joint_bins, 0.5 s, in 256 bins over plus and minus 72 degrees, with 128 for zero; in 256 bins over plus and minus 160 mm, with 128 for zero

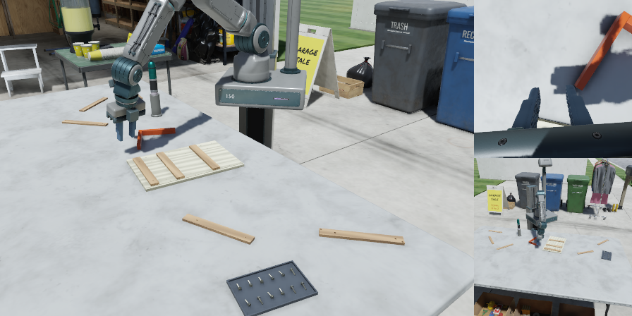R joints 31 51 2 86 -23 46 -70, 536 -339 66, -15 -22 -97, -83 55 0, 32. Torso joints 513. Base. Camera 1607 222 556, -88 -16 -44, -18 98 0

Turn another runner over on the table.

128 122 111 149 102 105 123 87 128 128 128 128
